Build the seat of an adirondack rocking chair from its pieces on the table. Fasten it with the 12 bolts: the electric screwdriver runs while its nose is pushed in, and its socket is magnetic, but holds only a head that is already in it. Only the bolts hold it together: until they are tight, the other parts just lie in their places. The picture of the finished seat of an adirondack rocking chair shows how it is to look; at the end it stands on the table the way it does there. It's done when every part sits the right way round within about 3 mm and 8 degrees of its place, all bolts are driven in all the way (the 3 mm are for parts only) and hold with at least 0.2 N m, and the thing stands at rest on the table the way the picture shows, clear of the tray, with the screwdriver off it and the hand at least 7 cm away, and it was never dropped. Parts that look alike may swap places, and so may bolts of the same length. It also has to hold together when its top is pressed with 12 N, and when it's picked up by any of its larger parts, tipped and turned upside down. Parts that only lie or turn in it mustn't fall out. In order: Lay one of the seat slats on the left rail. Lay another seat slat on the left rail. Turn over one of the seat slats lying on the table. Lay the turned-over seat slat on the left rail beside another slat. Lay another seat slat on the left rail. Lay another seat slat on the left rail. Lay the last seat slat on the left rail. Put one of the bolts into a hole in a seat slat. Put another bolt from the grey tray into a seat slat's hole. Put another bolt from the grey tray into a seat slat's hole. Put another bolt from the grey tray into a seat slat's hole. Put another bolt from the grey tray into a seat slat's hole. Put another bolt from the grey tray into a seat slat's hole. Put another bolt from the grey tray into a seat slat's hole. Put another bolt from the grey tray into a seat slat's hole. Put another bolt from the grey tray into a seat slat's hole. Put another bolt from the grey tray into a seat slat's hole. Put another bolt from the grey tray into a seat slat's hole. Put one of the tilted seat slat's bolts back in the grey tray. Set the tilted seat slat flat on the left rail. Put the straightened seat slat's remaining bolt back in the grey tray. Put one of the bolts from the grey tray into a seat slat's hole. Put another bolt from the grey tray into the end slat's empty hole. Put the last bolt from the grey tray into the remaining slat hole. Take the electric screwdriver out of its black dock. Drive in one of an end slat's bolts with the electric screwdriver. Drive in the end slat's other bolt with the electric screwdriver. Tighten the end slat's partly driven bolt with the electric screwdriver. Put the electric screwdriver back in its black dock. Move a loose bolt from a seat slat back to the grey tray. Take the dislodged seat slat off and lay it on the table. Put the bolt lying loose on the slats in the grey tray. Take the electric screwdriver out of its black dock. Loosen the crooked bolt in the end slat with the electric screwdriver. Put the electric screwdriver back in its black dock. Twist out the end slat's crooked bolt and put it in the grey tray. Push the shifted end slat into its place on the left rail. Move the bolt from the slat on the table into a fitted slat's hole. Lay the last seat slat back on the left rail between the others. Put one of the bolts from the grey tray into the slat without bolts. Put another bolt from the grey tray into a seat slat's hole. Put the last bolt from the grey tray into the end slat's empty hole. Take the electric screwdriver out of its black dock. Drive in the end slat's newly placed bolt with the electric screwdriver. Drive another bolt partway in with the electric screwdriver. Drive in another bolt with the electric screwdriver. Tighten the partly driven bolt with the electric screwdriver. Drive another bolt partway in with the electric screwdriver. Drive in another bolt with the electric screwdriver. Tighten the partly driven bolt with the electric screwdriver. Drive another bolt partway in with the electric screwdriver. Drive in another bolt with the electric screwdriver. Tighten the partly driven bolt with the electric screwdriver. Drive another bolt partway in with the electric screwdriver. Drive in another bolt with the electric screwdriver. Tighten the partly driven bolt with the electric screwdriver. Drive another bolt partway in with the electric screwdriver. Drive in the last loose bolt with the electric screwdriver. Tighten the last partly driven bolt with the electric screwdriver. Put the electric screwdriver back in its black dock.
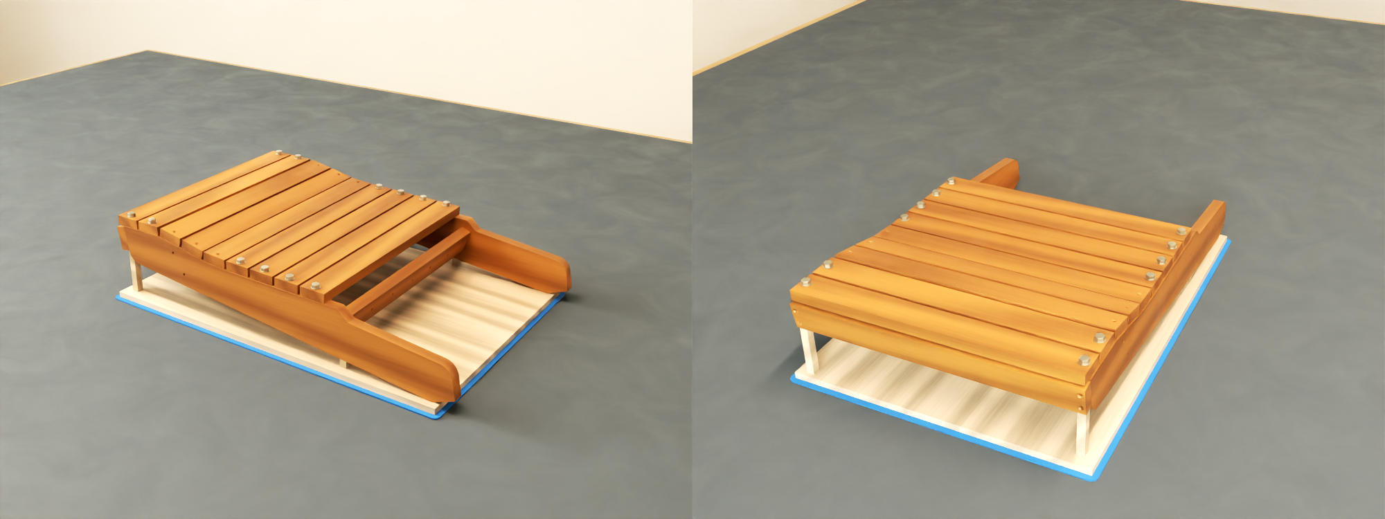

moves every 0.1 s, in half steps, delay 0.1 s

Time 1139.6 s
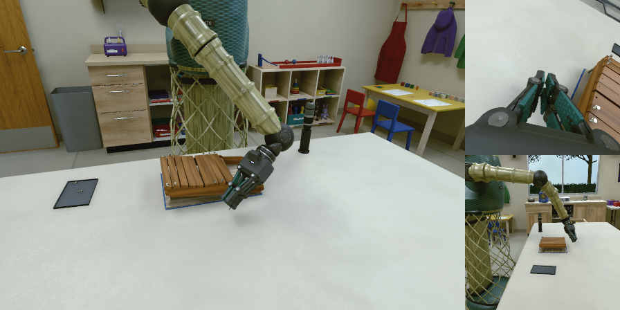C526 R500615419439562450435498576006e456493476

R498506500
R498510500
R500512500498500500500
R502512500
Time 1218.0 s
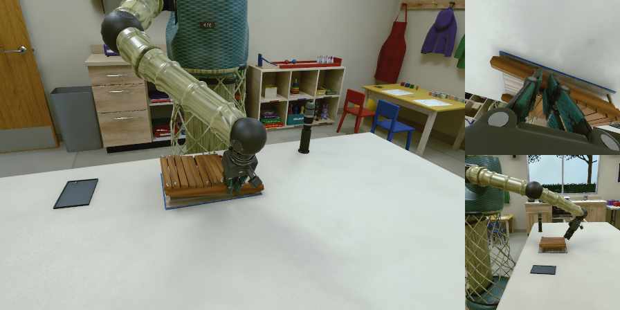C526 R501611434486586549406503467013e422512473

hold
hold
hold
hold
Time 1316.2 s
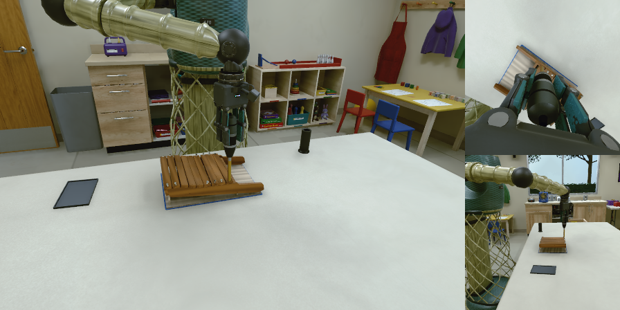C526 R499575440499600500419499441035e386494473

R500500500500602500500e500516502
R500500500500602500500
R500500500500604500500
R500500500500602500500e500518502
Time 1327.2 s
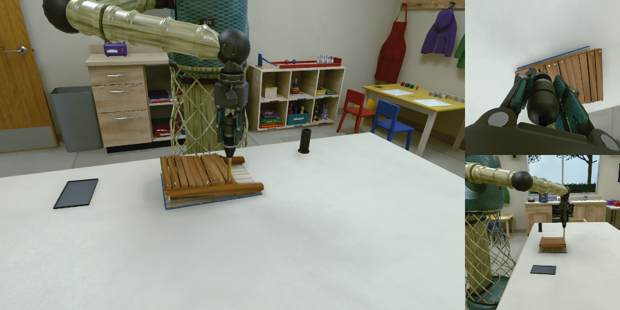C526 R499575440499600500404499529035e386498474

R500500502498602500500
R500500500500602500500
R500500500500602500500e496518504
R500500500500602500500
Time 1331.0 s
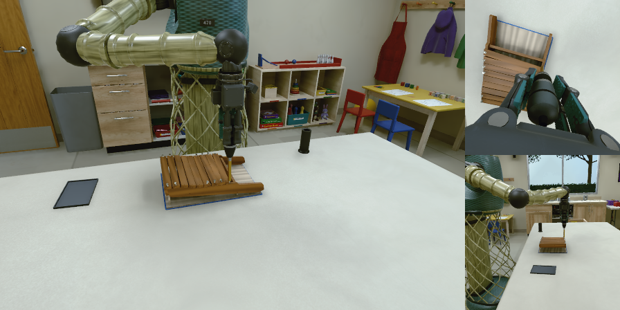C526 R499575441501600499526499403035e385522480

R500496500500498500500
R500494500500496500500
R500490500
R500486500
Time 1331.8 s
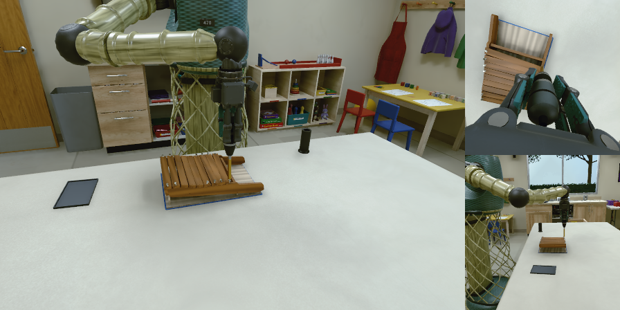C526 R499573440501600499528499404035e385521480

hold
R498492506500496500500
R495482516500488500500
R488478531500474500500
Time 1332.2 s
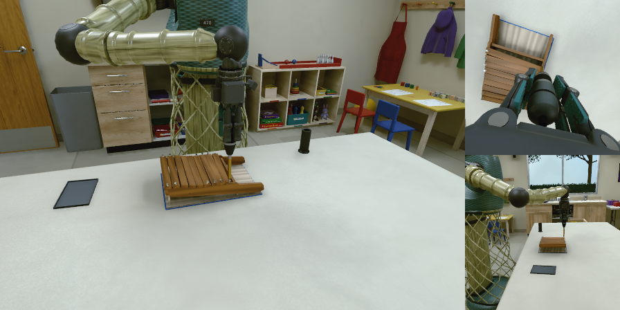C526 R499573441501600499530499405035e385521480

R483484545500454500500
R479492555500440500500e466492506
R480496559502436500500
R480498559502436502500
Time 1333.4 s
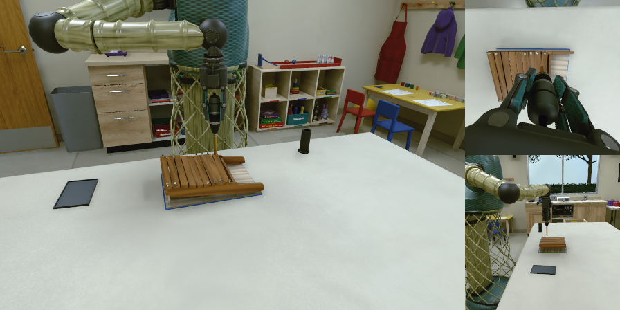C526 R486570476501600500600499506035e365513484

R485508543502466500500
R492510529502484500500
hold
hold
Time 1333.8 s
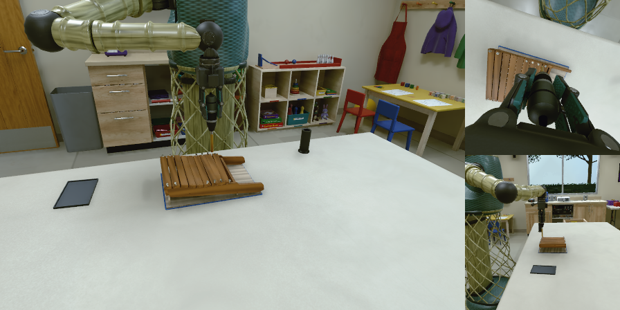C526 R483572484501600500596499528035e362512486

R500498500
hold
hold
hold
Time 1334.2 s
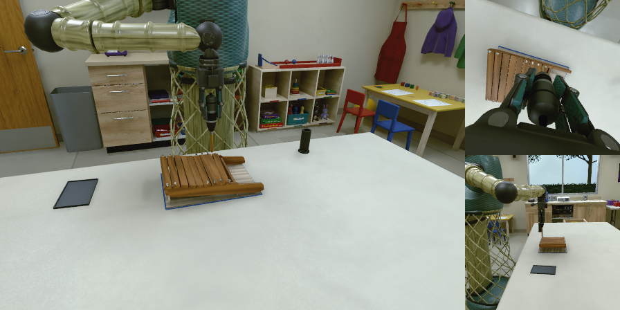C526 R483572484501600501596499528035e361512486

hold
hold
hold
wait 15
R502494502
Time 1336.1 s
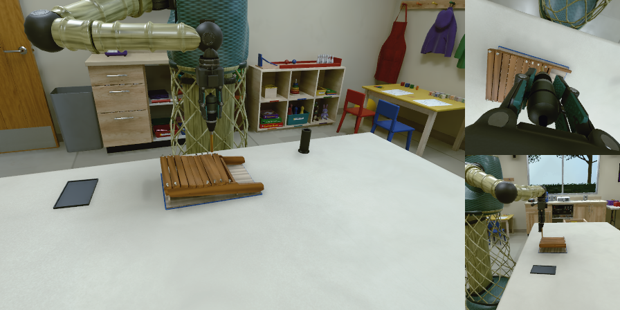C526 R483572484501600501596499528035e361512486

R508492507e510506497
R513492509
R515500511
R512506507
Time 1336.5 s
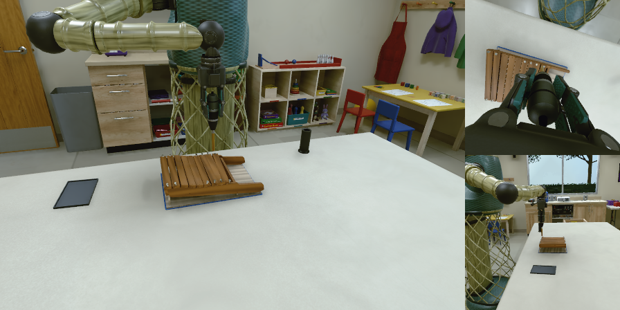C526 R484571485501600500596499528035e363513485

R506508504
R500506500
R500504500
hold
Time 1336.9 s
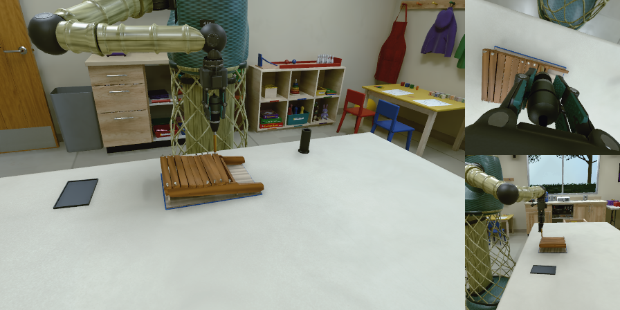C526 R485573486501600501596499528035e364514485

hold
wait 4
R500498502
R500500502
R500502500
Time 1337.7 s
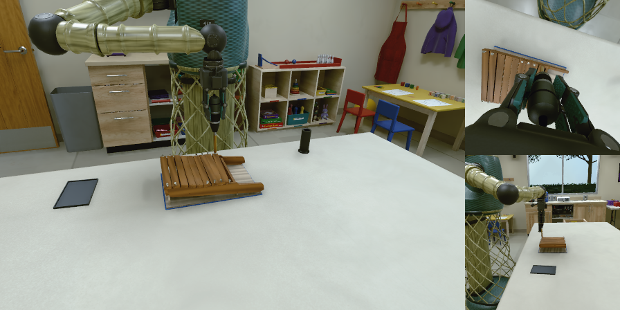C526 R485574486501600501596499528035e364515485

R500500498
R502498498
R504498500
R502498504
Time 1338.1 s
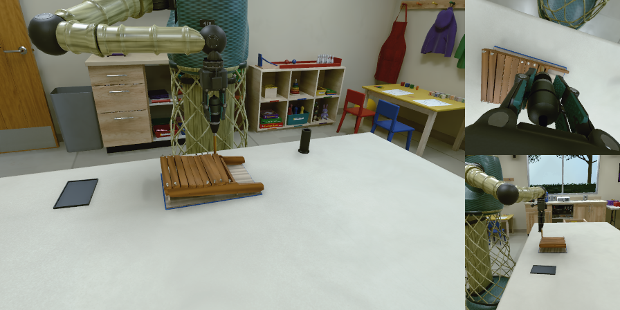C526 R485574486501600501596499528035e364515485

hold
R498498504500500500500
hold
R496498500
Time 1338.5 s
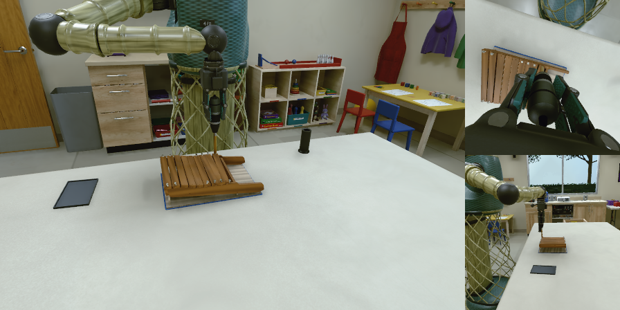C526 R486574486501600500596499528035e365515485

hold
R500498498
R502500498
R504500498
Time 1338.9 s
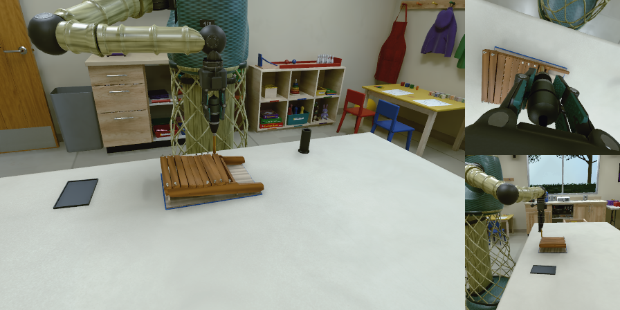C526 R485574486501600500596499528035e364514485

R504500500
R502500502
hold
R498502502
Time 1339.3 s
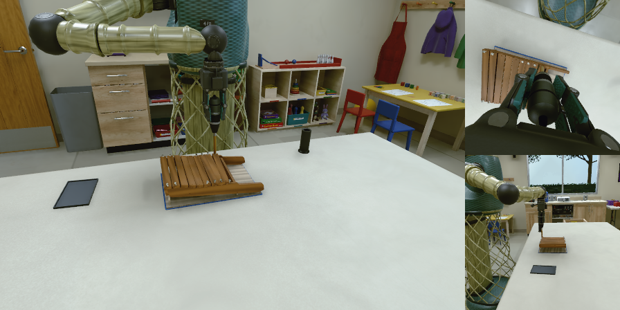C526 R485574486501600500596499528035e365514485

hold
R500504500
R500506500
hold
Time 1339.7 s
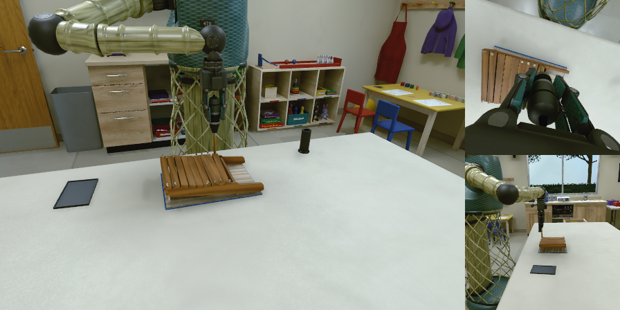C526 R485574486501600500596499528035e364514485

hold
R500504500
hold
hold
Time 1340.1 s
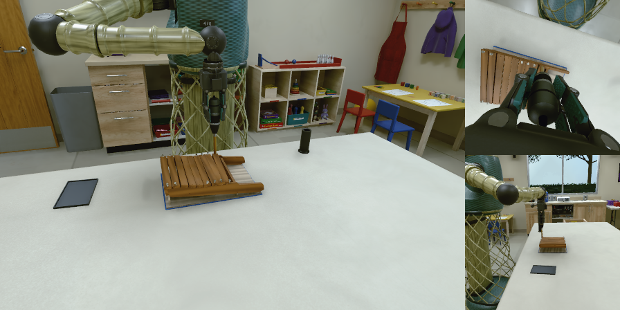C526 R485575486501600500596499528035e364515485

hold
R500504500
R500506500
R500508500
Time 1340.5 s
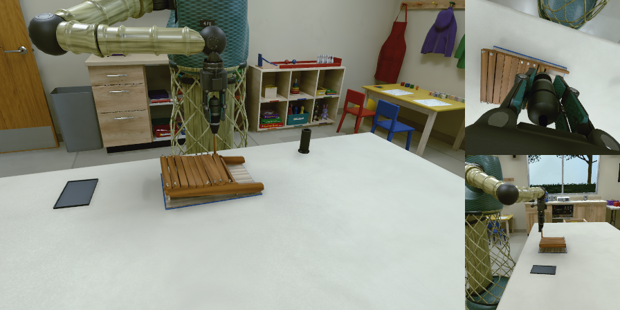C526 R485575486501600500596499528035e364515485

R500508500
hold
R500506500
hold
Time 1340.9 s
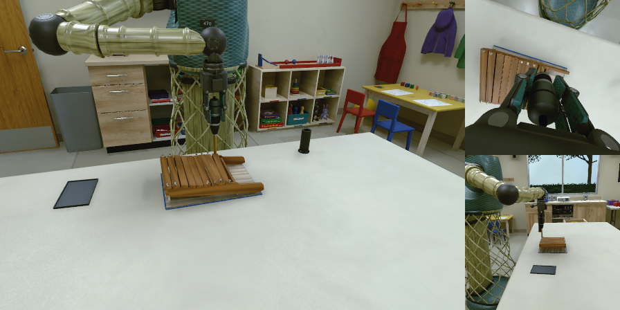C526 R485576486501600500596499529035e364515485

hold
hold
hold
hold
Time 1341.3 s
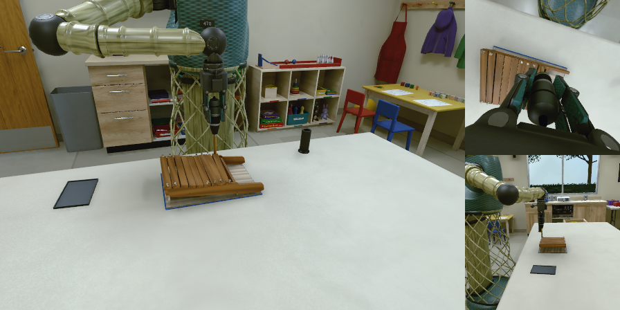C526 R485576486501600500596499528035e364515485

hold
hold
hold
R500500500
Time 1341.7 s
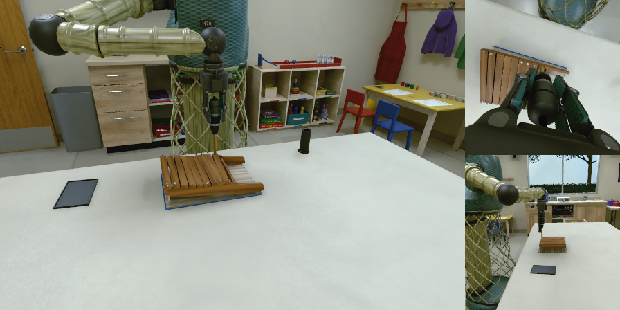C526 R485576486501600500596499528035e364515485

R500488500
R500482500e500498500
R500486500
hold
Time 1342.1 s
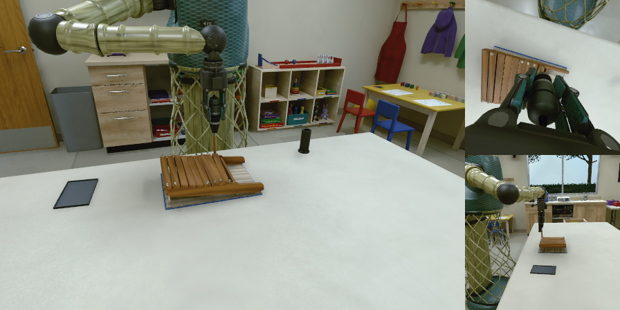C526 R485574486501600500596499528035e364515485

hold
hold
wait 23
R502494500
R505484490
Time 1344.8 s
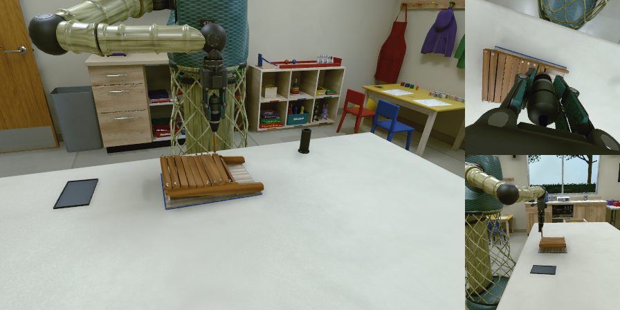C526 R485573486501600500596499528035e364515485

R512476471
R521482445
R527494426e529492486
R533498414
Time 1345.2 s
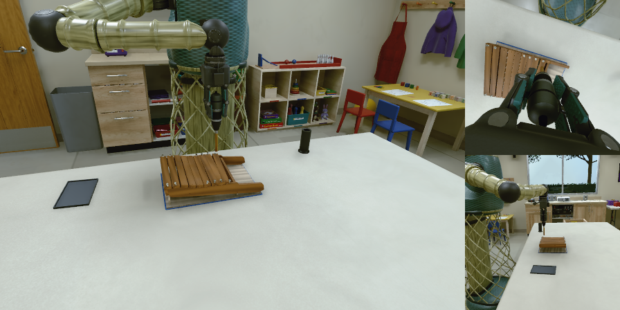C526 R488570480501600501596499528035e367512483

R535498414
R535494414e541492483
R533496414
R533498416
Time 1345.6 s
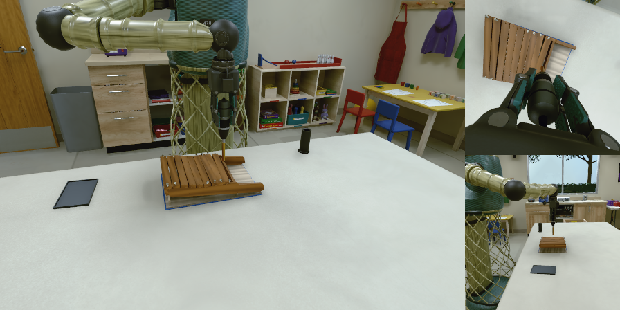C526 R495570461501600501596499528035e375510480

R529500422
R522506441e534502492
R516510463
R507508484
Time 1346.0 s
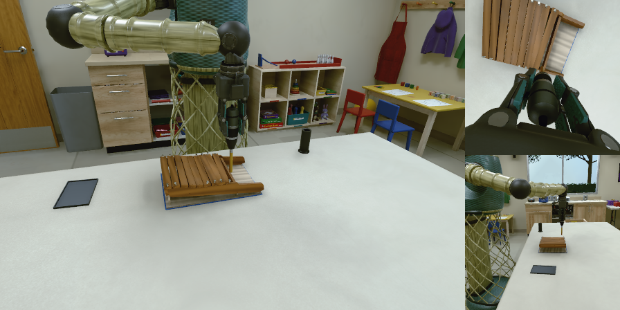C526 R501571444501600501596499528035e384509477

hold
hold
hold
hold
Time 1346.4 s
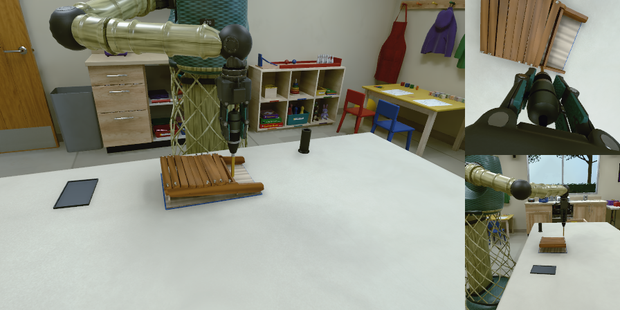C526 R501572442501600500596499528035e386510476

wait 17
R498494498
R492492495
R487496491
R488508493
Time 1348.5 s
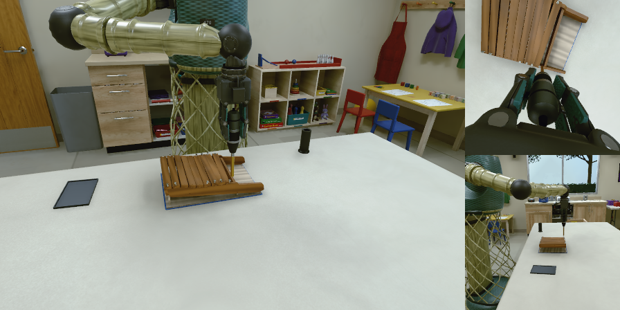C526 R501572442501600500596499528035e385509476

R492512497
R498508498
R500502500
R500502502
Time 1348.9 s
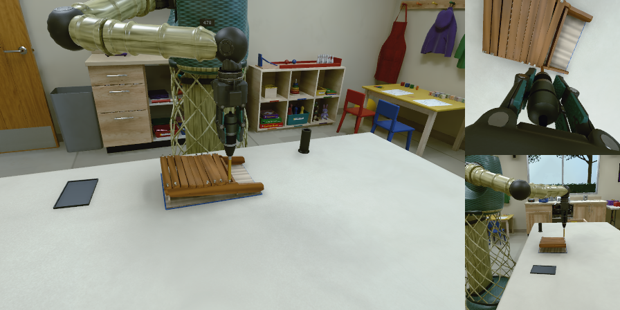C526 R499574440501600500596499528035e384510477

R500502500
R502500498
R502500498
R502500500
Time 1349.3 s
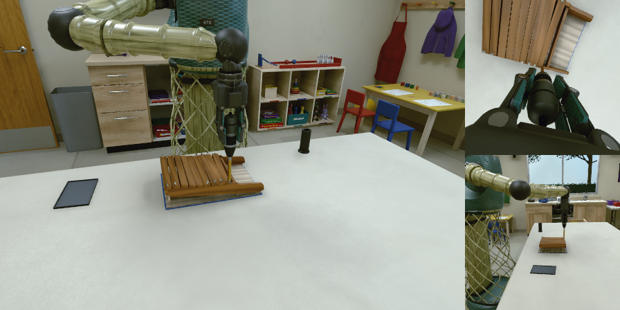C526 R499574440501600501596499528035e384510477

R502500502
R500500504
R498500504
R496500502
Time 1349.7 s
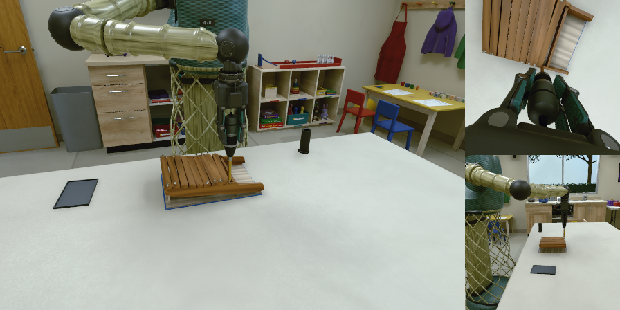C526 R499574441500600500596500528035e384510477

R496500500
R498500498
hold
R502502498
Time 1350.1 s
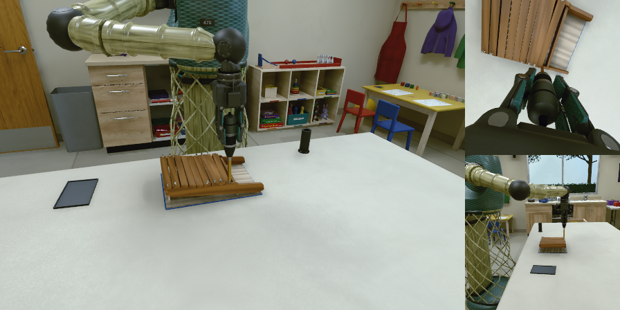C526 R499574441502600500596498528035e383510477

hold
R502502500
R502502502
hold
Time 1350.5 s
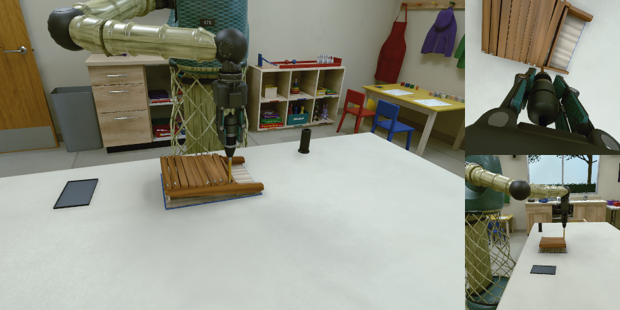C526 R499575440501600501596499528035e384510477

R500502502
R498504500
hold
R500506500
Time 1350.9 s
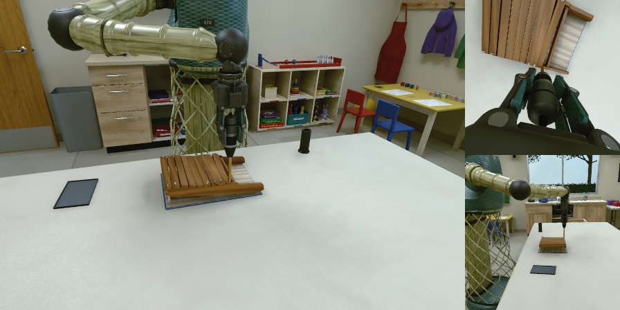C526 R499575441501600500596499528035e384510477

R500506500
R500506500
hold
hold
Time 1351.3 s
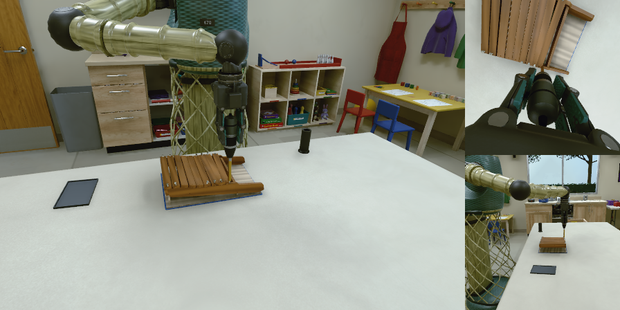C526 R499575440501600500596499528035e384510477

hold
hold
R500504500
R500508500
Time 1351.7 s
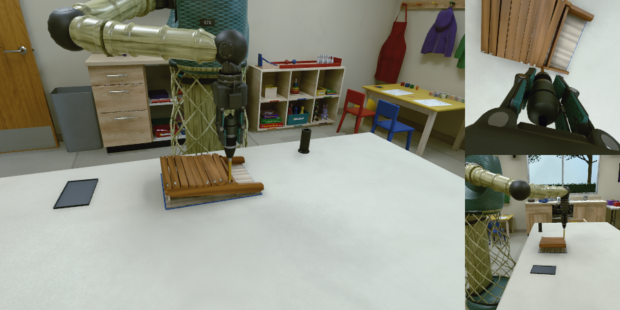C526 R499575440501600500596499528035e384510477

hold
R500508500
hold
hold
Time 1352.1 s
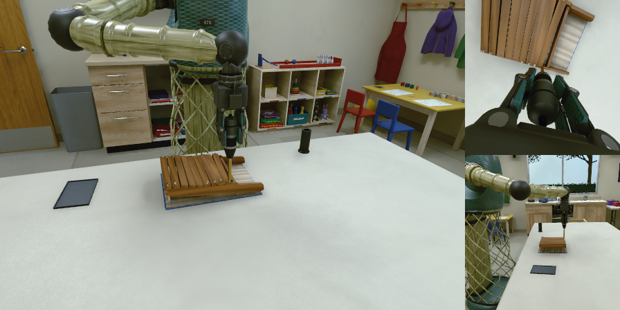C526 R499576440501600500596499529035e384511477

hold
hold
hold
hold
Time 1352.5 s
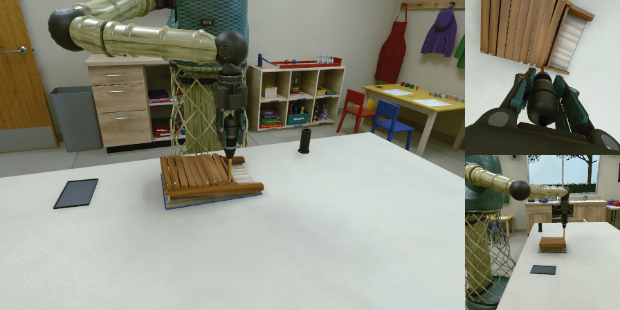C526 R499576440501600500596499528035e384511477

hold
hold
hold
hold
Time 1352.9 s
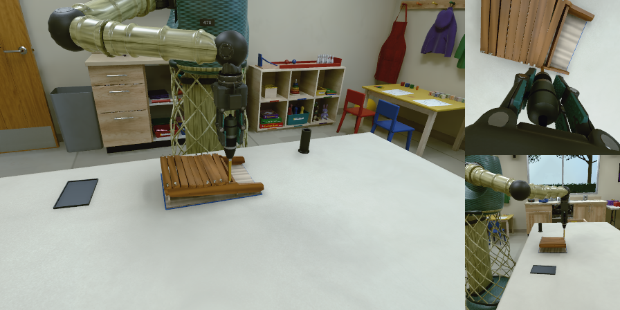C526 R499576440501600500596499528035e384511477

R500498500
R500484500
R500482500
hold
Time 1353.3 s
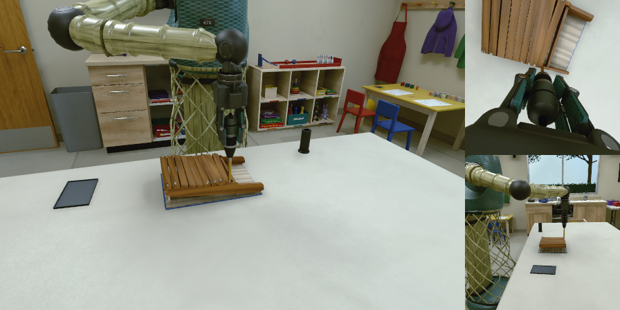C526 R499575440501600500596499528035e384510477

hold
hold
hold
hold
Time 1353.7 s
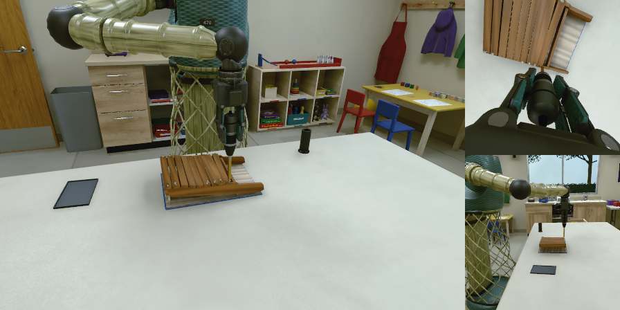C526 R499573440501600500596499528035e384509477

hold
hold
hold
hold
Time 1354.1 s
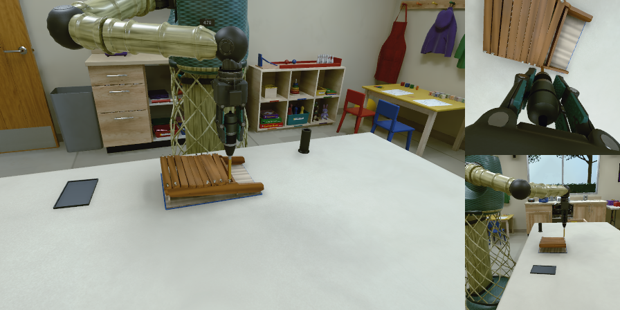C526 R499573440501600500596499528035e384509477

hold
hold
hold
hold
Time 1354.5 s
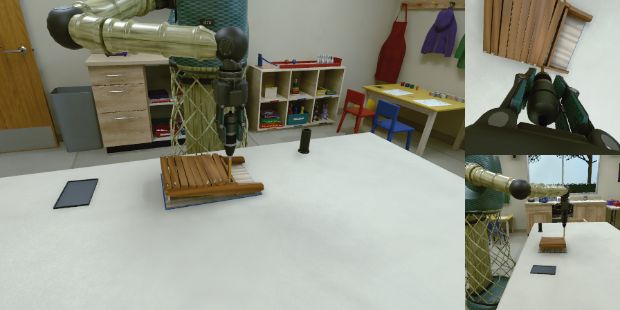C526 R499573440501600500596499528035e384509477

hold
hold
hold
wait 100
R500488502e498504500
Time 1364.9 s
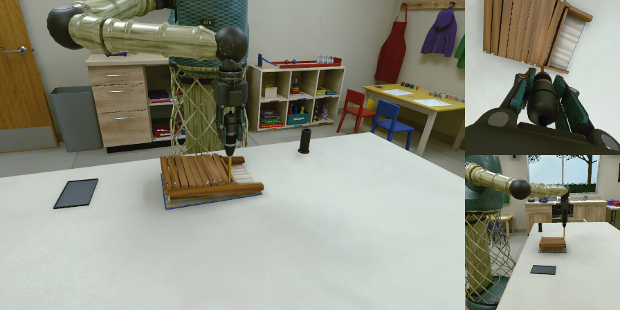C526 R499573440501600500596499528035e384509477

R500470502
R509456511
R528446528
R547454551
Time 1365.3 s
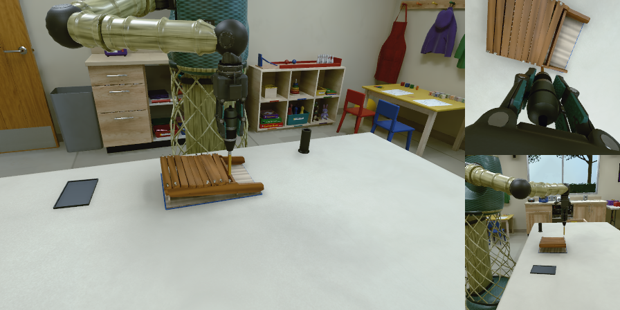C526 R499570440501600500596499528035e384508476

R558470565
R567484574e550508493
R569492574
R569494574
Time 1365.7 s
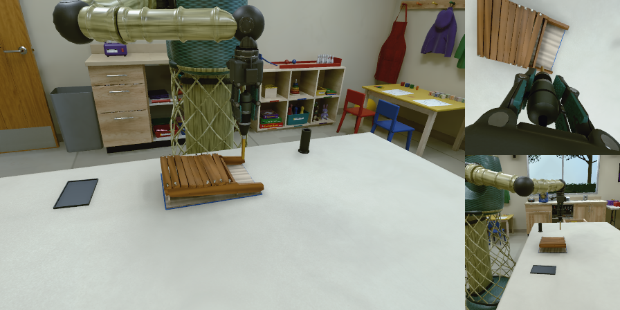C526 R511562454501600500596499528035e392506474

R569494576
R569492576e562510494
R567492576
R567494576
